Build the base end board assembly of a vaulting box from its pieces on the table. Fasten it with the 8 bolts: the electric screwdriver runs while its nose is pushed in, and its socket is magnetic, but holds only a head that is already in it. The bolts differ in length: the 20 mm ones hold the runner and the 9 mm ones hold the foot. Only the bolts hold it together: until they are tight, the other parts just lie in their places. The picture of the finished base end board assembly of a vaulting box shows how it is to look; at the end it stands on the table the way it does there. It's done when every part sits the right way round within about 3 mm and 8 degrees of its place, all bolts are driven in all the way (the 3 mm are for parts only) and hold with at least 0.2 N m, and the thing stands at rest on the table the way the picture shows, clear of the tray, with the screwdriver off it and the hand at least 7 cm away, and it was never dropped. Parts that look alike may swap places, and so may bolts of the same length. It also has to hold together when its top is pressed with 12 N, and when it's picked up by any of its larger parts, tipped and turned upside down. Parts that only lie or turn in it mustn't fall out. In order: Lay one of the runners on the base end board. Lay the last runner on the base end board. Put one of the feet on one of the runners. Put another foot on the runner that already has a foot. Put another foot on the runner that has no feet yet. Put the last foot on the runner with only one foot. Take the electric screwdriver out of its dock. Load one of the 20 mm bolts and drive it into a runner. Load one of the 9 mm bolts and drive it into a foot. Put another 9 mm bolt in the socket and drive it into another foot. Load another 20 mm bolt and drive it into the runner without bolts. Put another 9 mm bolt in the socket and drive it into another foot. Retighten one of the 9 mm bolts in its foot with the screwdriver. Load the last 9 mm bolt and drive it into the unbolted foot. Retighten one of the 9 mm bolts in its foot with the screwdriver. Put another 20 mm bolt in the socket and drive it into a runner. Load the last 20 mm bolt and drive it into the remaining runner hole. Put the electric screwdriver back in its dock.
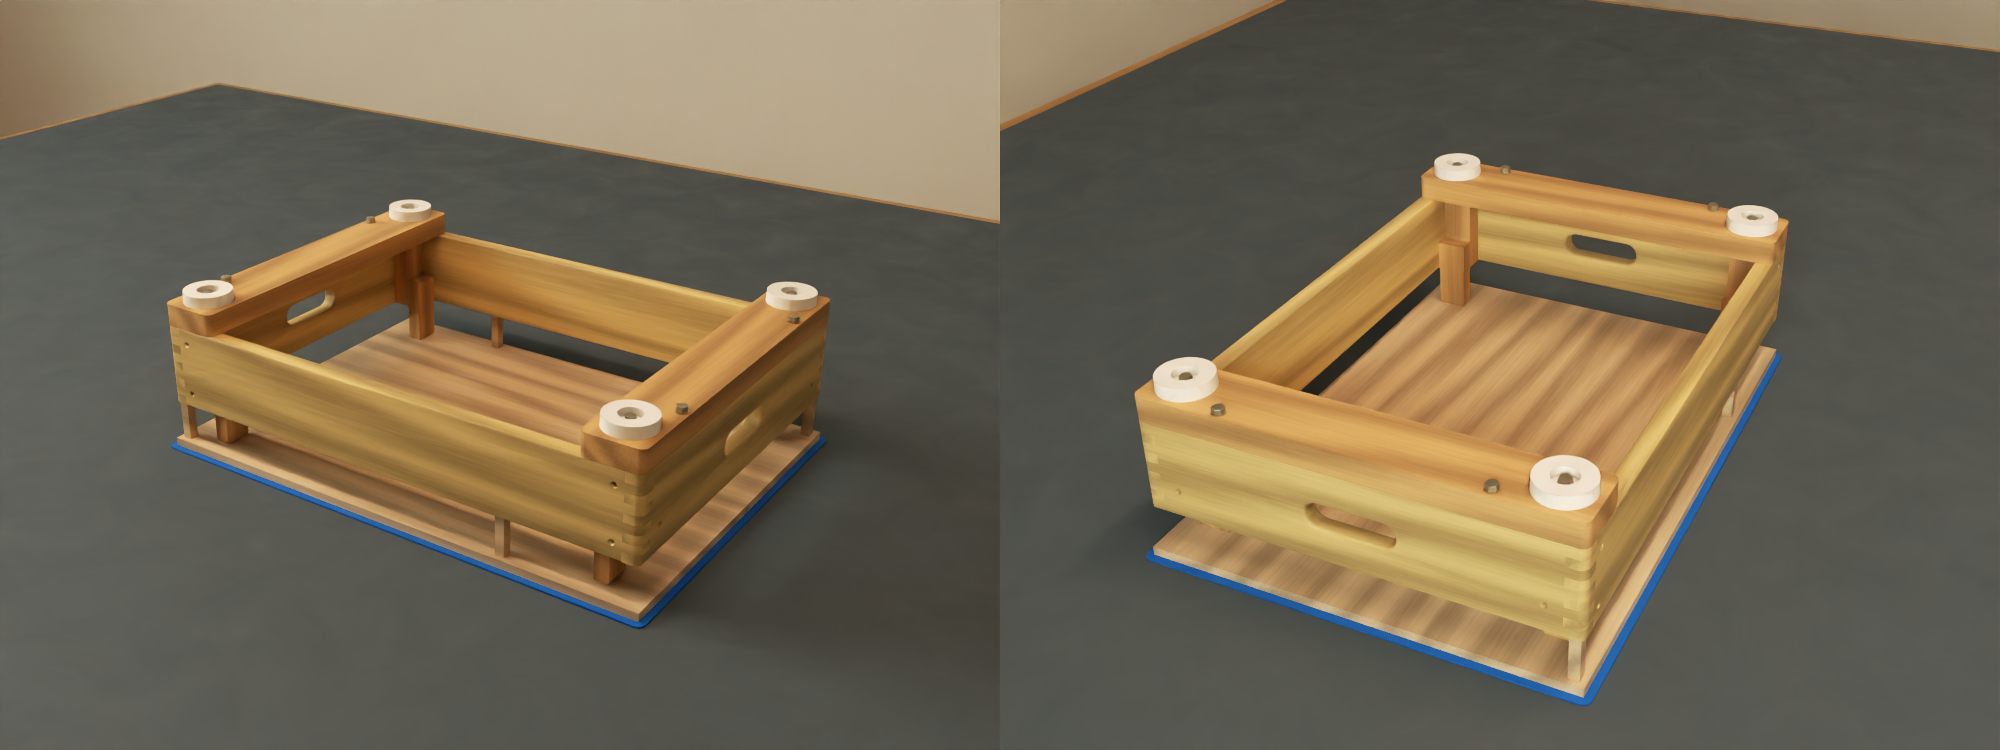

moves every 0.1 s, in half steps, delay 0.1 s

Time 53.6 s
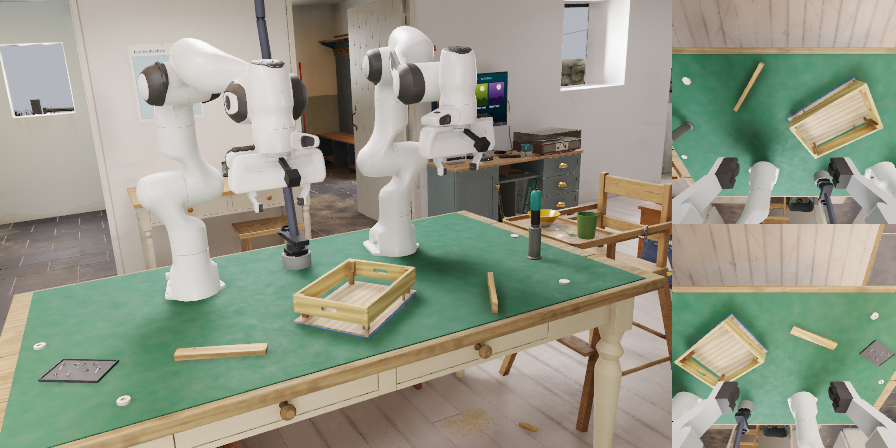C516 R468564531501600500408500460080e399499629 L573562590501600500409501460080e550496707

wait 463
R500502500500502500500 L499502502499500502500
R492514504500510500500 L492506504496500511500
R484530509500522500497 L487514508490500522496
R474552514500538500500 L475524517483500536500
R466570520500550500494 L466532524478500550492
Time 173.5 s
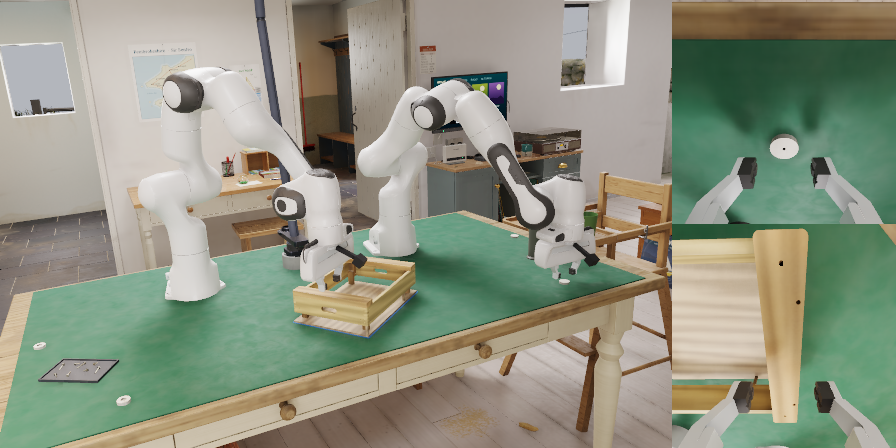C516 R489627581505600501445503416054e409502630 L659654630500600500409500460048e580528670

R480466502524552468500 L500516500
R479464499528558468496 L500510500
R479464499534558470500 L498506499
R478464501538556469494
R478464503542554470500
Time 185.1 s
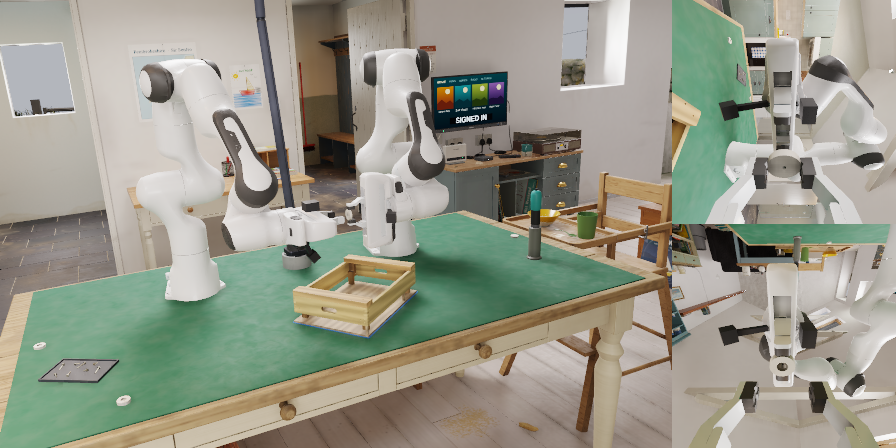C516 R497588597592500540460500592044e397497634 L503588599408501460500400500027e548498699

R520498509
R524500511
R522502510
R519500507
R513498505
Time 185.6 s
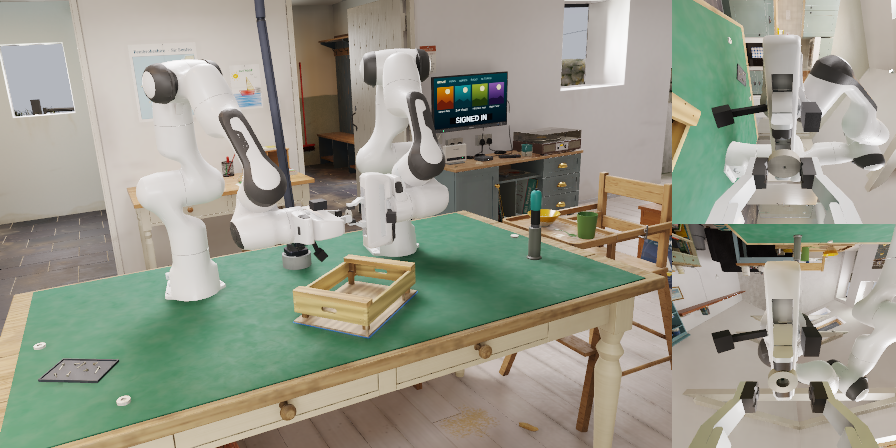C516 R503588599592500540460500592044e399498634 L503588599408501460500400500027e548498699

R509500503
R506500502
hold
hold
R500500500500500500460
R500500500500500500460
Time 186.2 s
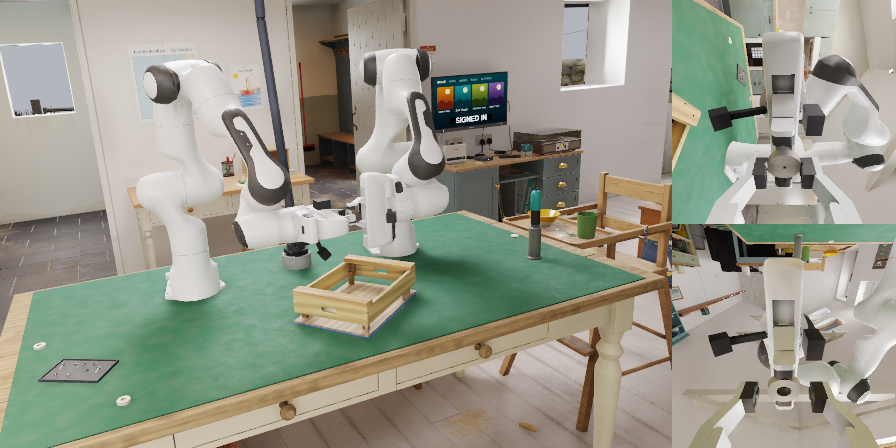C516 R504588599592500540460500592044e400498634 L503588599408501460500400500027e548498699

R500500500500500500461
hold
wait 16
L500500500500500500521
hold
hold
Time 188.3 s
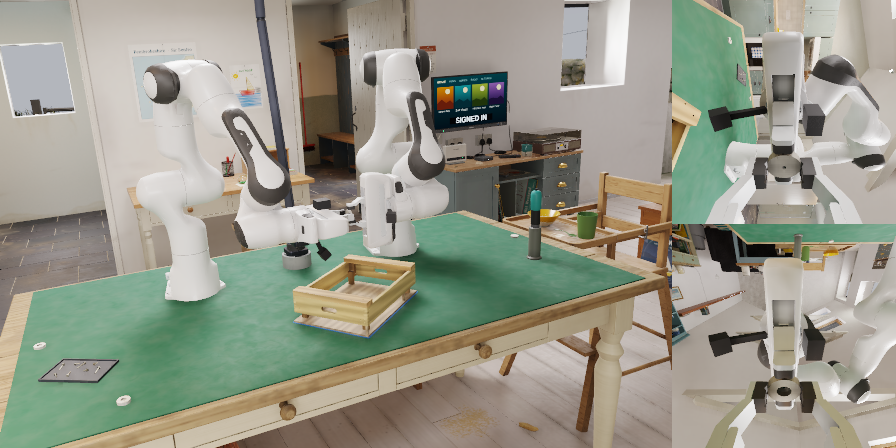C516 R504588599592500540460500592027e400498634 L503588599408501460500400500037e548498699

hold
hold
R489500496 L511500506
R474502489498500499500 L527500514
R466510499484500509500 L553500525501498498500
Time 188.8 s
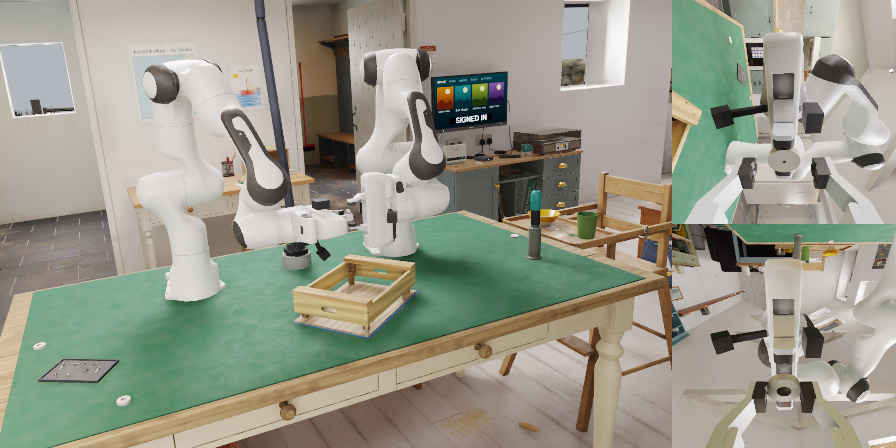C516 R501588598592501540460500592027e399498634 L506588601408501460500400500048e548498700

R469522523467498520500 L572502536502500494500
R483532549453494532500 L587500548506500489500
R497542563444492540500 L595500555508502484500
R511544572439486542500 L595494557509502480500
R517546578440482545500 L593492556510502478500
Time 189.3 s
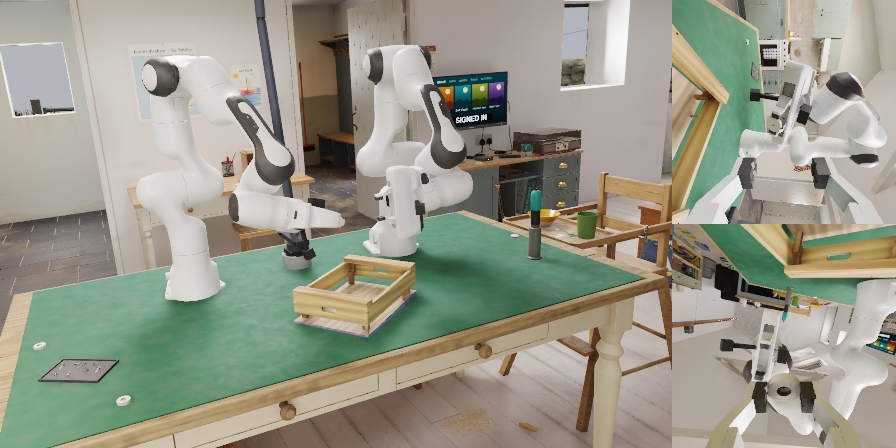C516 R498597610584540537451525583027e394494649 L528587613409513460489401494048e551494713

R516544582442478545500 L591490553510502478500
R513540583444476546500 L591490553510502478500
R513538577449474543500 L585492553510502478500
R514534569454474539500 L577496553509500480500
R512532562462474535500 L569500550509500482500
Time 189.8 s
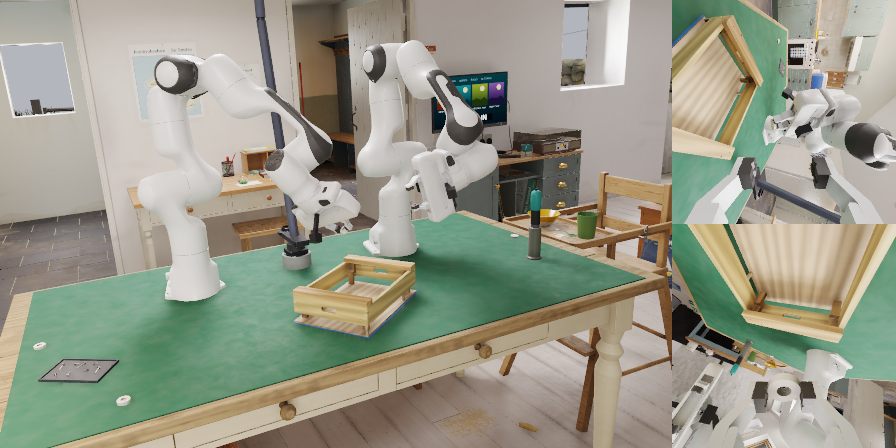C516 R501608629552582523423533554027e397494656 L551585627414533461470406486048e549493728

R510528556468474531500 L560504547506502483500
R508526549473476529500 L552506544505502485500
R507524547477476528500 L549508543507502487500
R509524548479476529500 L552510546507502486500e500502525
R509526552480474531500 L554512551508502484500
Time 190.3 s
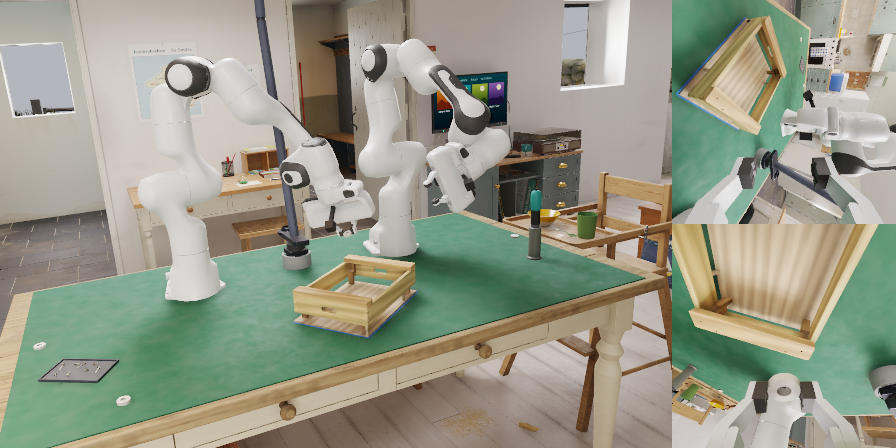C516 R503615643522597510406518528027e402496653 L565587639419546464458411481048e548493735

R508528549480474531500 L559514557509500482500
R506538538484478526500 L564528565509500482500
R503544527490484518500 L570538573509502480500
R501540515497492509500 L574546579512502479500
R500528506 L575546582512500479500
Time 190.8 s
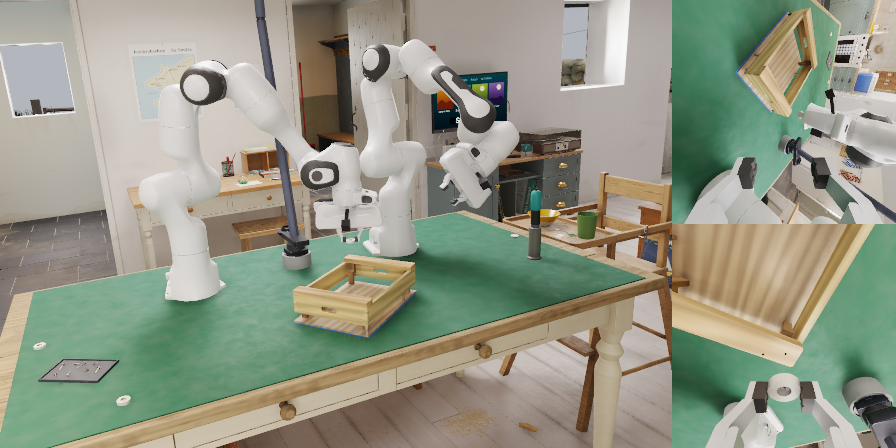C516 R505624652500600500401500511027e413500644 L582594657428562468444421475048e547494739

R499516502500500500500 L571548580510500478500
L568548579510502478500
L566544578512502477500
L566540583512500477500
L566540583511500476500
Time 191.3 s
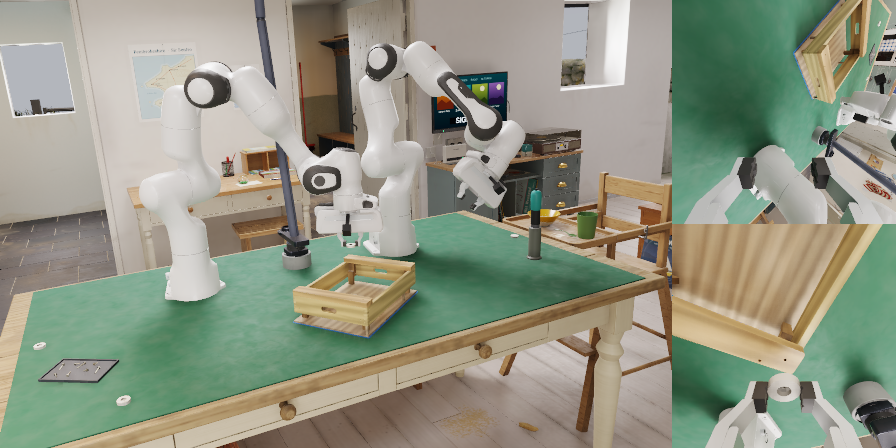C516 R505626652500600500401500511027e415501643 L600606678442577474430436469048e547494739

L566540583510500478500
L565540580512502479500
L566538578512500477500
L568540579512500477500
L569540581510500478500
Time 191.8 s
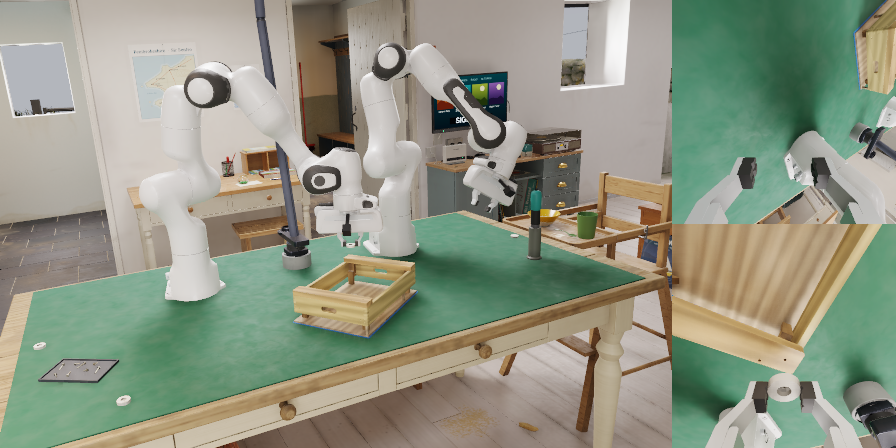C516 R505626652500600500401501511027e415501643 L617616699458589481419453464048e552493736

L571542582510500478500
L571542580511500476500
L571542580512500477500
L571540582512500477500
L573538583512500477500
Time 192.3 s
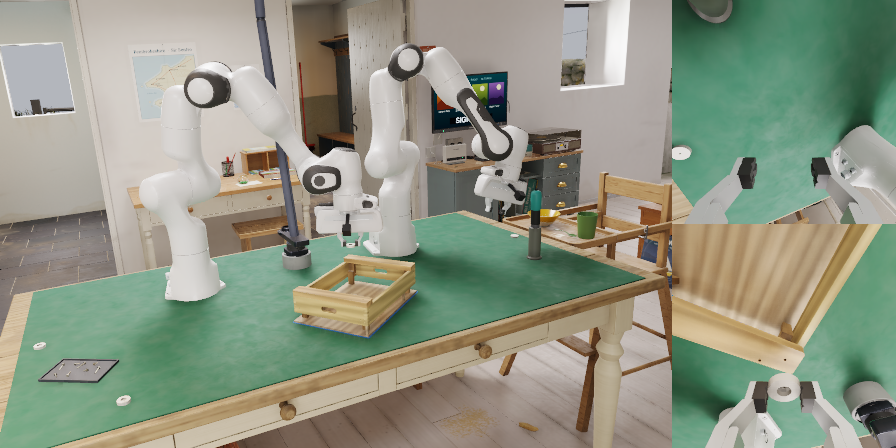C516 R505626652500600500401501511027e415501643 L635627720475596488412473461048e564495729

L571538580510500478500
L571538580510500478500
L570538580511500476500
L565544574512500479500
L558552565511500481500
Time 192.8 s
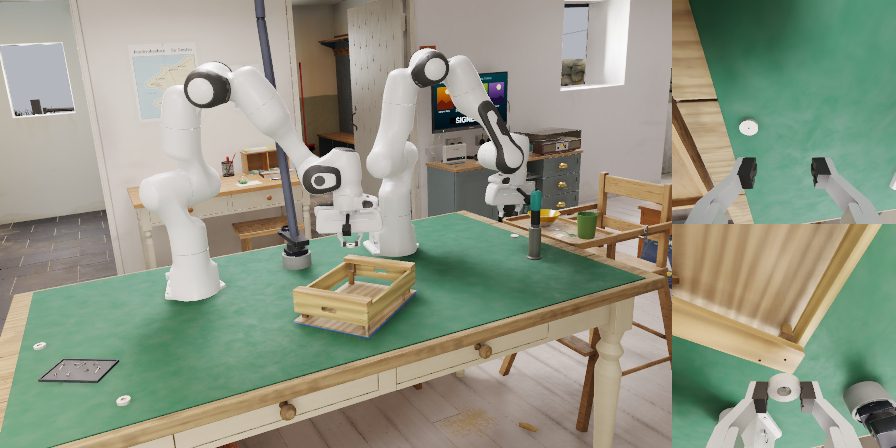C516 R505626652501600499401501511027e414501643 L653637740494600497409493460048e581501721

L539560546507500487500
L520562528503500491500
L509552510
L504536501
L503518499
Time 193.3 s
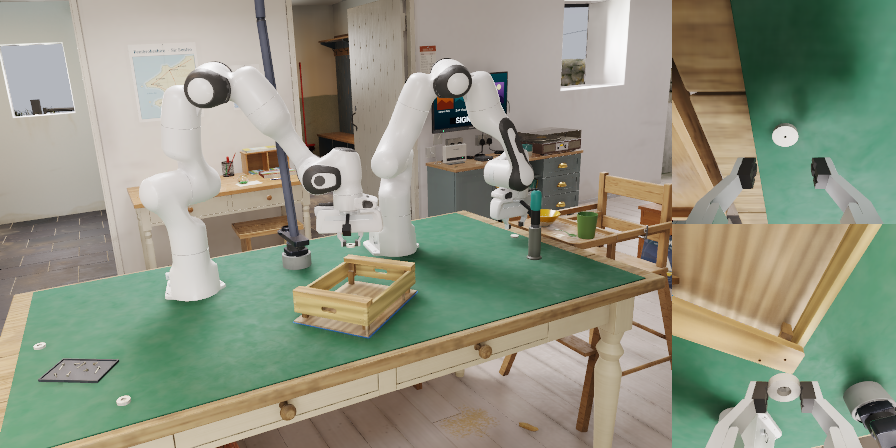C516 R505626652500600500401500511027e415501643 L659650747500600500408500460048e595510718

hold
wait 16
R498502499
R498514499
R496526499
R496530499
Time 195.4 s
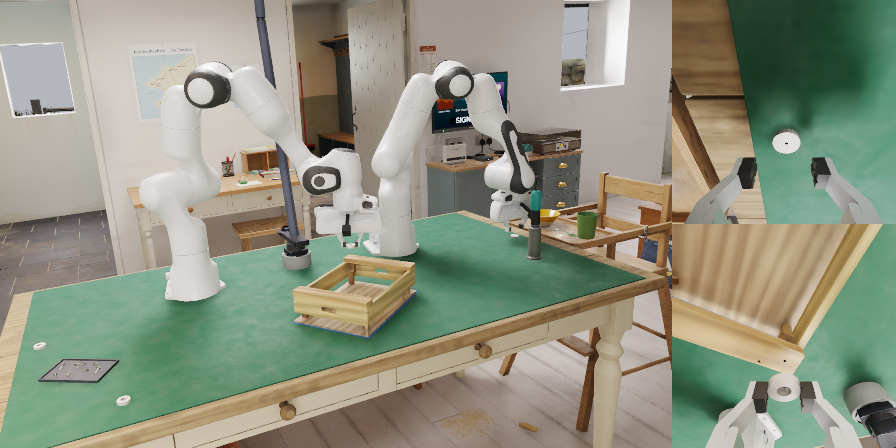C516 R504628652500600499401500511027e416502642 L659651747501600500408501460048e596511718

R499526497
R501522498
R499516502
R499510502
hold
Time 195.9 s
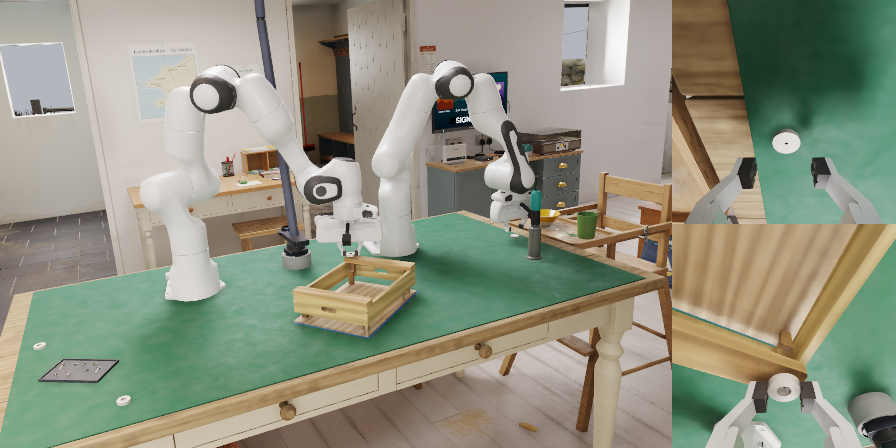C516 R504634652500600500401500511027e420504639 L659651747501600500408501460048e596511718

R500504500
R500504500
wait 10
R502502501
hold
hold
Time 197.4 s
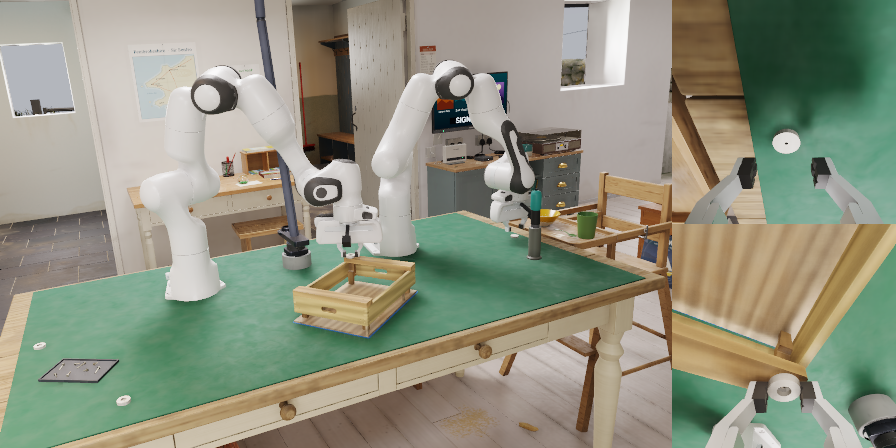C516 R504635652500600500401500511027e420505639 L659651747501600500408501460048e596511718

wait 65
R502502501500500500515
R502502501500500500513
hold
hold
hold
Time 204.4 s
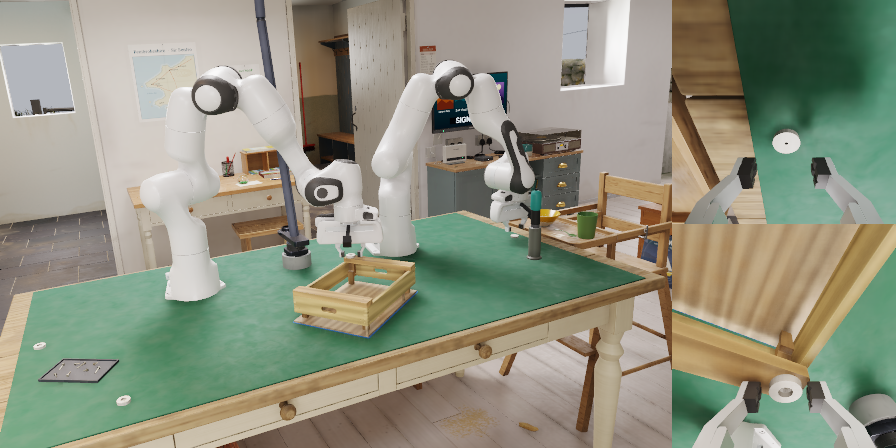C516 R504635652500600500401500511040e420505639 L659651747501600500408501460048e596511718

hold
R501492498 L499508497
R501476498 L498518495
R500458489503504492500 L496526494
R497444471508512484500 L499524496
R493446453512518477504 L501518498
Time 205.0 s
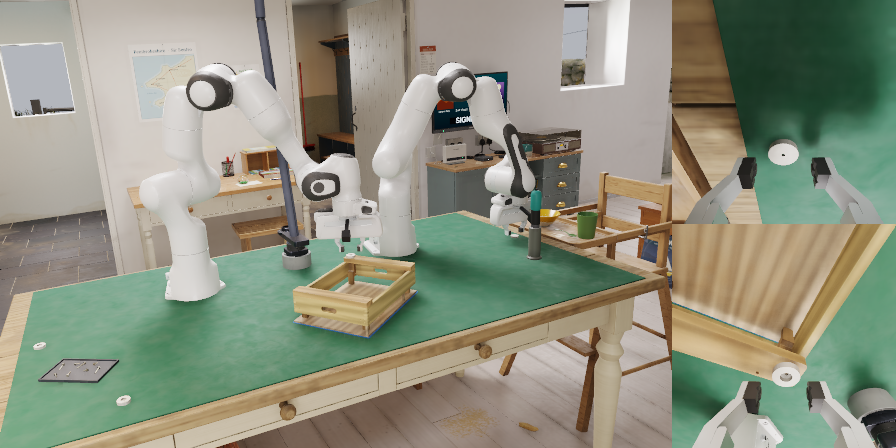C516 R504627649506600502401506515040e413501642 L658655746501600500408500460048e599513718

R490460445516520474500 L500510500
R486474442518522474500
R486476442518522474500
R485476446517520476500 L500502500
R483478452516518478500
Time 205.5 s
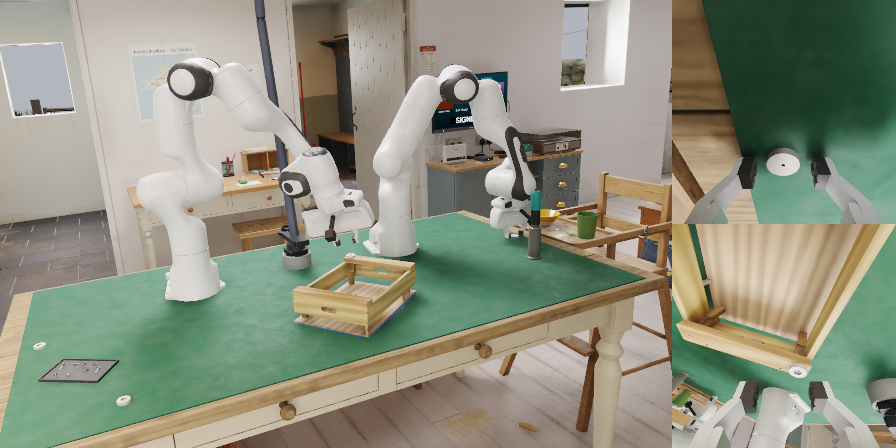C516 R501618635531594513409525535044e404496649 L658657746501600500408501460048e600514718

R483478452516516480500 L500504500
R481474447521518478500
R478470435526522473500
R478464424533526467500e481496525
R471458420540526465500
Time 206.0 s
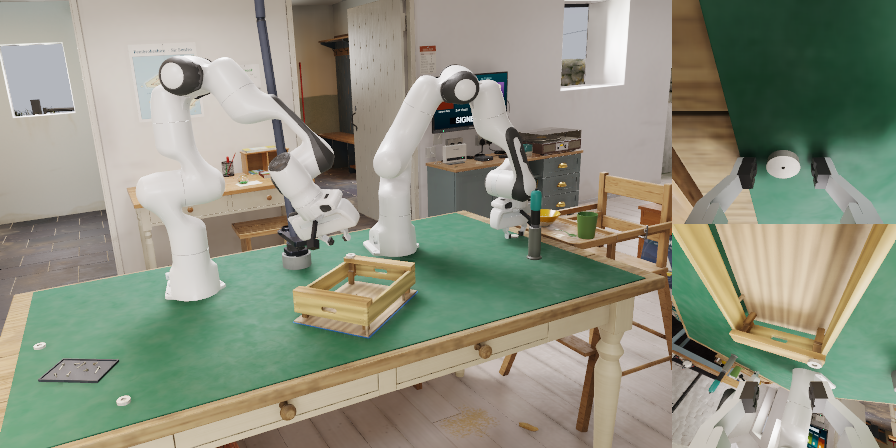C516 R495611619556580523426535557044e398495655 L658657746501600500408501460048e601514718

R464454422545524463504
R453452424547522462500
R443452427549520462500
R437450431551518465500
R434452434552514465500
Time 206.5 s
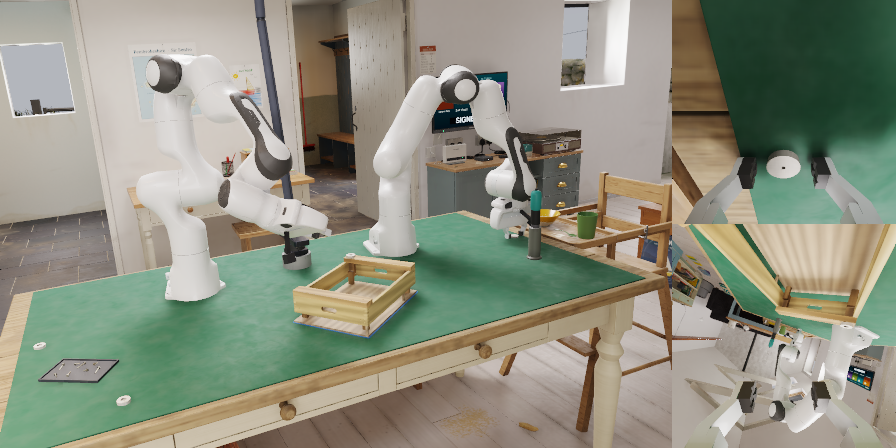C516 R483599600583544535451527583048e394494653 L658657746501600500408500460048e601514718

R433454436550510467500
R435458439547506468500
R446464449542502472500
R457474459533500478500
R469482472524498485500
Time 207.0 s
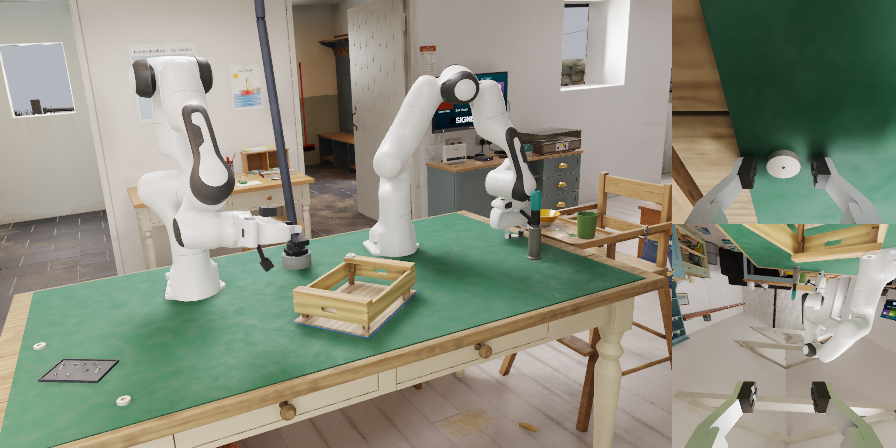C516 R468589585592508539461505592048e389495638 L658657746501600500408501460048e601514718

R478490484517498489500
R489496494508498494500
hold
hold
R500500500
hold
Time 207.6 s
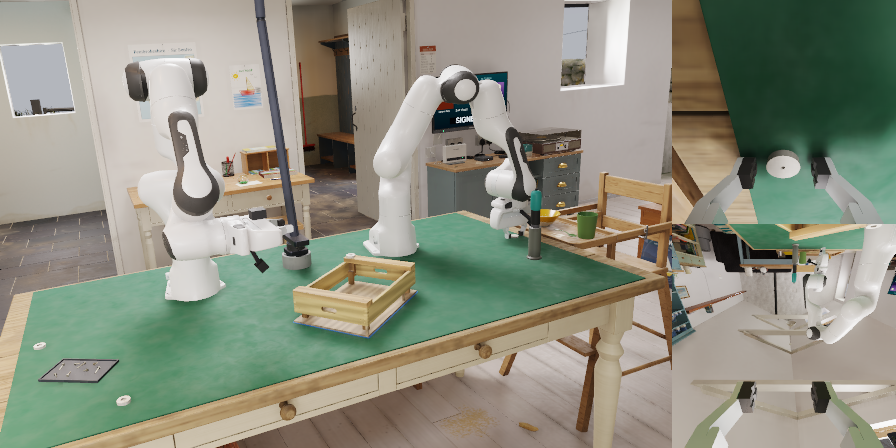C516 R465588583592501540460500592048e388496633 L658657746501600500408501460048e601514718

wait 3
L500500500500500500460
L500500500500500500460
L500500500500500500460
L500500500500500500460
L500500500500500500467
hold
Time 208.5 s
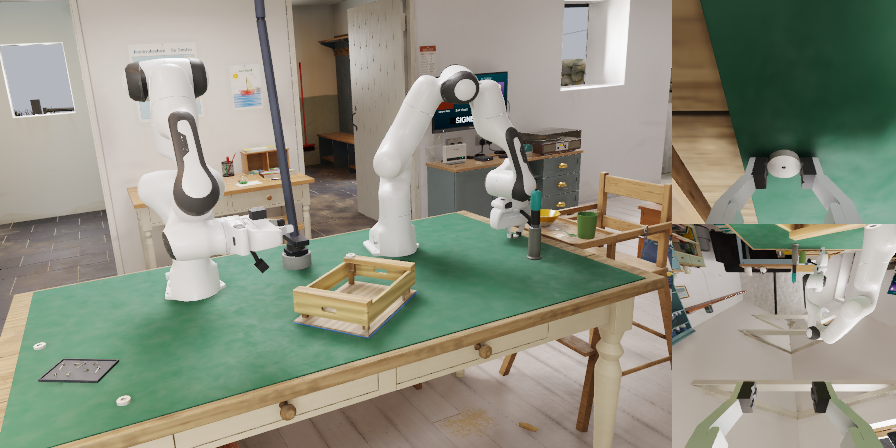C516 R465588583592501540460500592048e388496633 L658657746501600500408501460027e601514718

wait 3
L499498502
L499494502
L500486500
L498480499
L498476499
L500474500
